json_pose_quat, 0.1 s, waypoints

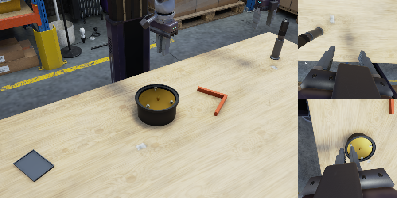R 410 -149 988, -1 0 -100, 96 29 -1, 16. L 429 381 980, 1 -1 -100, -15 -99 0, 70. Base. Camera 1212 -705 1517, -67 41 -62, 52 85 0
{"right": {"position": [0.410, -0.149, 0.988], "rotation": [0.006, -0.598, -0.802, 0.004], "gripper": 0.016}, "left": {"position": [0.429, 0.381, 0.980], "rotation": [0.002, 0.997, -0.075, 0.005], "gripper": 0.070}, "base": [0.000, 0.000, 0.000]}

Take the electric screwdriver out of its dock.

{"right": {"position": [0.410, -0.149, 0.987], "rotation": [0.007, -0.598, -0.802, 0.004]}, "left": {"position": [0.427, 0.433, 0.988], "rotation": [0.002, 0.998, -0.062, 0.006]}, "base": [0.000, 0.001, 0.000]}
